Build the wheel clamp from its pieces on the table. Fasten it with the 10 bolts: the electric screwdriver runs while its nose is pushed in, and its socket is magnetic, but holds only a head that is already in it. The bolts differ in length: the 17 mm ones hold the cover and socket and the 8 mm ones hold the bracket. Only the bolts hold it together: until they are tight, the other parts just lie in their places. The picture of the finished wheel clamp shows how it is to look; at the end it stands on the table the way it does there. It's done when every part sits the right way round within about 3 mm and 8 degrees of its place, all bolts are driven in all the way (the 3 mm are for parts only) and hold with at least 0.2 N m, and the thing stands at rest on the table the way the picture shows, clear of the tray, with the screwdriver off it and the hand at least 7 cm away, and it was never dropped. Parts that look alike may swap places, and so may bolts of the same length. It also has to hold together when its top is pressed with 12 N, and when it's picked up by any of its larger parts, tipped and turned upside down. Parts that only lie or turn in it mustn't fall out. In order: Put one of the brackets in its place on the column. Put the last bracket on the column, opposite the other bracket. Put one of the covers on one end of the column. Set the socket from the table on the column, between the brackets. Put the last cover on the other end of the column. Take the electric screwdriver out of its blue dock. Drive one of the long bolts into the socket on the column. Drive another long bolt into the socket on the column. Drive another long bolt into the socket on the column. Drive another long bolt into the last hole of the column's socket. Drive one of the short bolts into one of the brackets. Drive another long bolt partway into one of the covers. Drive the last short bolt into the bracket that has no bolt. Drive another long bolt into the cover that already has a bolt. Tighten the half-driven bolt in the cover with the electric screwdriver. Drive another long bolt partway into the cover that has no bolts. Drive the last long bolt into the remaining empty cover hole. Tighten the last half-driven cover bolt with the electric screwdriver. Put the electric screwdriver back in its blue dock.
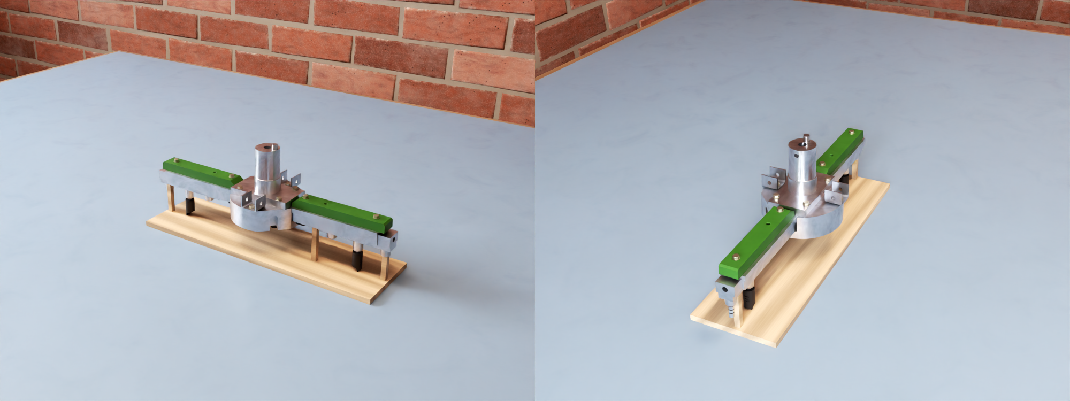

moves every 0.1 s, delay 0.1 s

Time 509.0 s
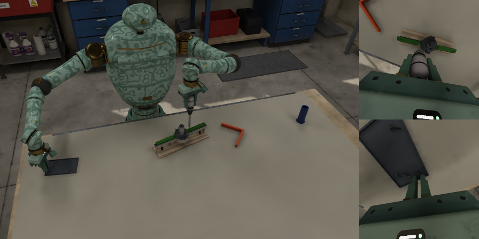C542 R336782473500600498490498401009e327712545 L508731532500600499414500449036e561697577

L500498500
hold
hold
L500499501
hold
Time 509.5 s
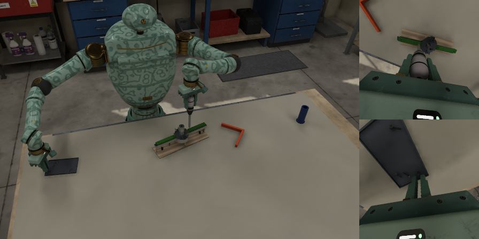C542 R336783473500600498490498401009e327712545 L508731532500600499414500449036e561697577

hold
hold
hold
hold
hold
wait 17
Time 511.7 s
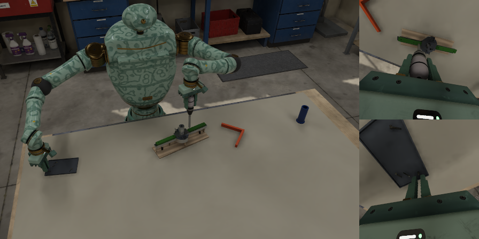C542 R336782473500600498490498401009e327712545 L508731532500600499414500449036e561698577

hold
hold
hold
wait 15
L499497501
hold
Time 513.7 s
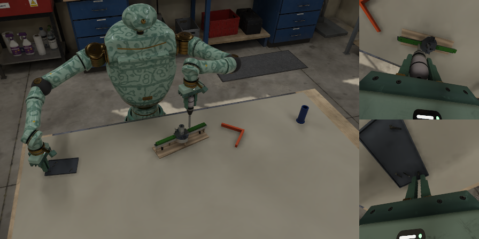C542 R336782473500600498490498401009e327712545 L508731532500600499414500449036e561698577

L500497500
hold
L501499500
L500500500
L500501500
